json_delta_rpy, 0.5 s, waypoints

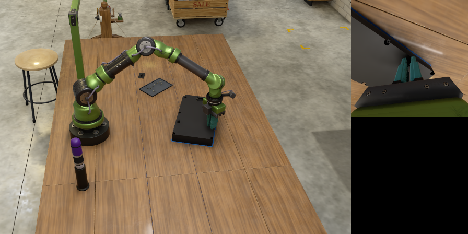R 525 -58 812, 1 0 -100, 49 -87 0, 11. Camera 143 -1389 1902, 13 78 -61, 99 -14 3

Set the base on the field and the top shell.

{"arm": {"position": {"x": -0.4, "y": -1.7, "z": -2.0}, "rotation": {"roll": 0.2, "pitch": 0.0, "yaw": 0.0}, "grip": 0.00}}
